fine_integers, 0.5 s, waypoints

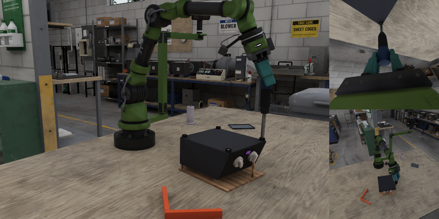R 518 37 294, 34 20 -92, -54 84 -2, 34. Camera 821 -805 378, -62 76 -20, 77 64 0
51813,3686,29393,-7791,26318,1385,3413

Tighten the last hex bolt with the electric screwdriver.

51814,3685,28894,-7747,26282,1550,92
